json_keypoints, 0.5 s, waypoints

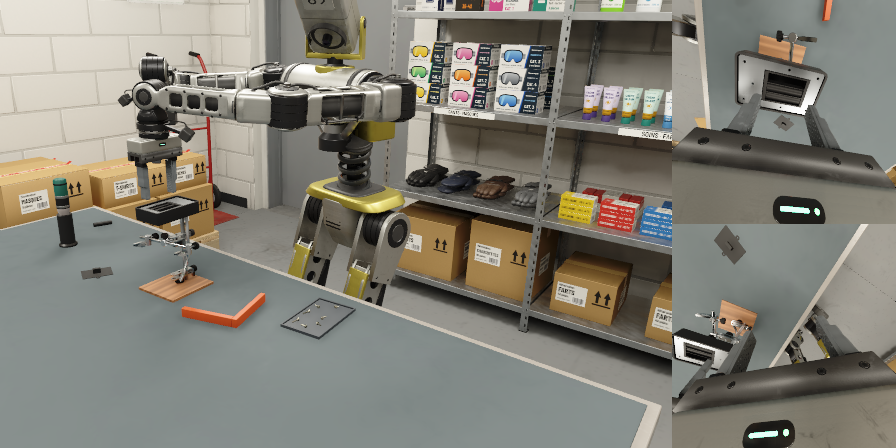R 431 -222 274, 0 0 -100, -64 -76 0, 84. L 533 -41 238, 0 0 -100, 98 22 0, 62. Base. Camera 1102 1120 595, -65 -68 -33, -73 69 2
{"right": {"points": [430.8, -222.3, 394.0, 464.9, -182.4, 274.1, 397.7, -262.1, 273.8]}, "left": {"points": [533.2, -41.1, 357.9, 573.0, -32.3, 237.9, 493.4, -50.0, 237.9]}, "base": [0.0, 0.0, 0.000]}

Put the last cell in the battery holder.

{"left": {"points": [480.2, 131.2, 394.9, 518.9, 119.3, 274.8, 441.0, 143.6, 275.0]}}
